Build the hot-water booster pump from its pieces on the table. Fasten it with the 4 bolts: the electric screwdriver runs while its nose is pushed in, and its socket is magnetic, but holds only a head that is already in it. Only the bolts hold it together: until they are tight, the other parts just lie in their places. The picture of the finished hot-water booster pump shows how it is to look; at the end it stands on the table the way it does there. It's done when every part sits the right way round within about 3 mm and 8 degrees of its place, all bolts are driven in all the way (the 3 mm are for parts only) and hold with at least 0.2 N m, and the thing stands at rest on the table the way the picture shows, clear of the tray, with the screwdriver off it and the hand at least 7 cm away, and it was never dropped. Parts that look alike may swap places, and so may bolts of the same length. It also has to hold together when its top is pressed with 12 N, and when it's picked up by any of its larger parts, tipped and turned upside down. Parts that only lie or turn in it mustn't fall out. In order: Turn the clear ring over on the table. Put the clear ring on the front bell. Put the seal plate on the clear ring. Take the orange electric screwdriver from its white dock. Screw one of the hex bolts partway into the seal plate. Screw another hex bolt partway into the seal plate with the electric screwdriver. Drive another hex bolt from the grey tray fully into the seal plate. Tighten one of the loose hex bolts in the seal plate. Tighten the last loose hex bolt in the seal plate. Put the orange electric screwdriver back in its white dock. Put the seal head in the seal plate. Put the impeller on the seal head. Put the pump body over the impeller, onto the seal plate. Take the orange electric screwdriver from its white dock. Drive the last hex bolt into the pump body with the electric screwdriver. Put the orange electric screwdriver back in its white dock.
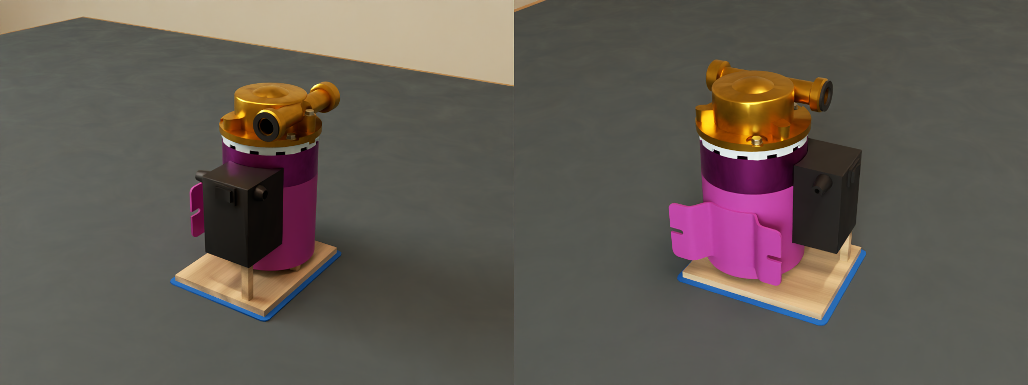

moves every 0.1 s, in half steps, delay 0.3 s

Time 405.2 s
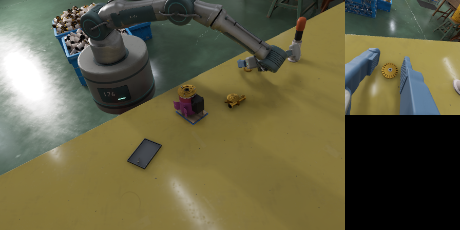C545 R564685513490557582598493517047e493603490

R497506501
R496506503
R496508503
R499508502
R499504502498498499500
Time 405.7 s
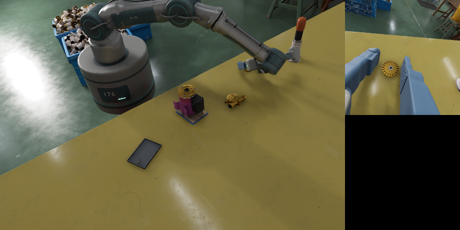C545 R564687513490557582598493517047e493605490

R497500501
R496500503500500500500
hold
R498500504
R499500502
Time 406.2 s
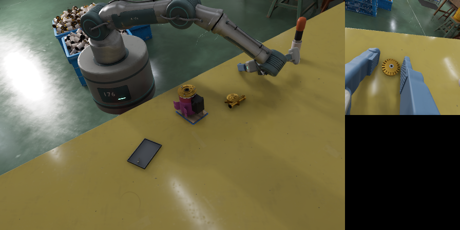C545 R564690513489558581598493518047e494606490

R497502501
hold
R496500503
R496502503
R497498501
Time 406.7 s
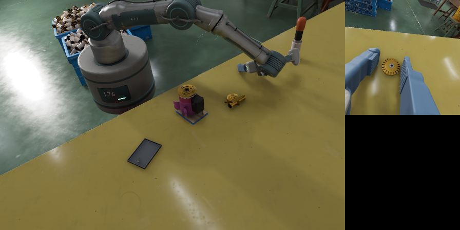C545 R565691513489557581598493518047e494607490

hold
hold
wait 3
R498496504500500500487
hold
hold
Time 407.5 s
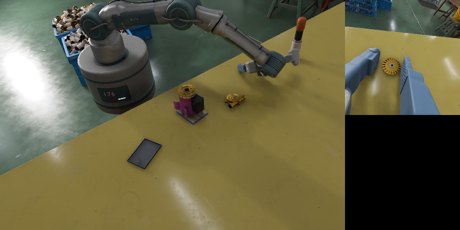C545 R564691512489557581598493517047e494607490

R497498501499500497495
hold
hold
hold
hold
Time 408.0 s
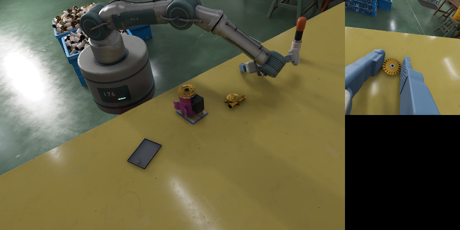C545 R564691513490557581598493517038e494607490

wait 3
R497494501
R496474500
R491448495500502500500
R477428479500508500500
R460420464500512500500
R450418452500514500500
R447422450500514500500
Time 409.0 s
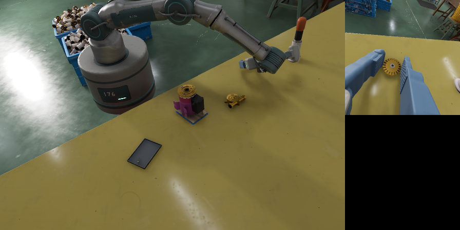C545 R563684511491557581598493516038e493602490

R446426448499514502500
R443432444499514502500
R437440438500514500500
R433450434500514500500
R429462432500514500500
